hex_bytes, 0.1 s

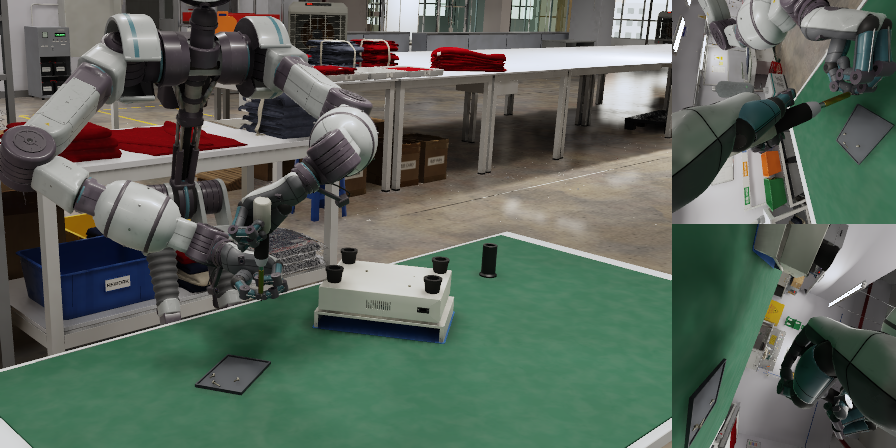R -137 590 1606, 11 17 -98, 99 -12 9, 0, tips 24 50 133, 28 65 135, 9 55 85. L -154 467 1507, -27 68 -68, 91 -5 -41, 0, tips 84 -118 98, 31 -51 100, 7 -52 90. Base. Camera 715, 1 26 97, 100 -3 0

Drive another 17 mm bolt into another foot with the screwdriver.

800800800800800800FEC8008008008008008008008008007FE7FA7D67BA7CB81EFFF800800800800800800800800800800800800
